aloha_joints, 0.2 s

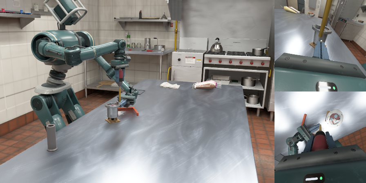R joints 84 29 -77 93 -96 100 -99, 486 -112 235, 2 -1 -100, -33 -95 0, 36. L joints 43 12 -66 55 -40 54 -107, 480 -98 72, -6 -99 -11, -100 6 0, 2. Torso joints 402. Base. Camera 1095 -1598 553, -31 92 -24, 95 32 1
[0.749, 0.211, -1.148, 0.953, -0.696, 0.943, -1.866, 0.02, 1.460, 0.511, -1.339, 1.623, -1.673, 1.750, -1.722, 0.32, 0.402, 0.000, 0.000, 0.000]

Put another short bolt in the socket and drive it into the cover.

[0.749, 0.211, -1.148, 0.953, -0.696, 0.943, -1.867, 0.03, 1.457, 0.512, -1.340, 1.635, -1.674, 1.750, -1.711, 0.00, 0.403, 0.000, 0.000, 0.000]
